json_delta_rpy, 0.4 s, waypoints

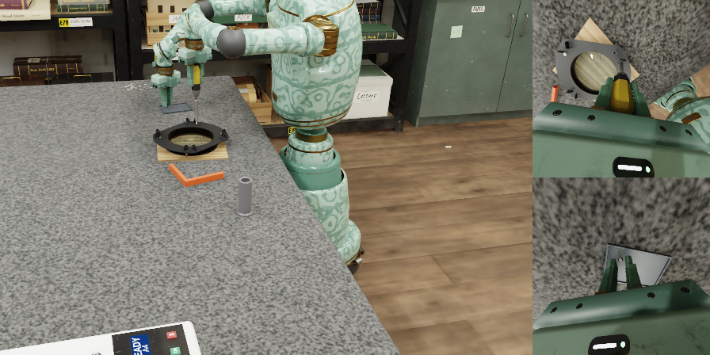R 525 -227 24, -1 1 -100, -84 -55 0, 15. L 454 26 199, 0 1 -100, -88 -47 0, 29. Base. Camera 816 2150 975, -25 -84 -47, -96 27 4

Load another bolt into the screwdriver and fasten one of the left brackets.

{"right": {"position": {"x": 0.1, "y": 0.0, "z": 0.1}}, "left": {"position": {"x": 4.1, "y": 0.8, "z": -1.2}, "rotation": {"roll": -0.4, "pitch": 0.1, "yaw": 0.1}, "grip": 0.17}}
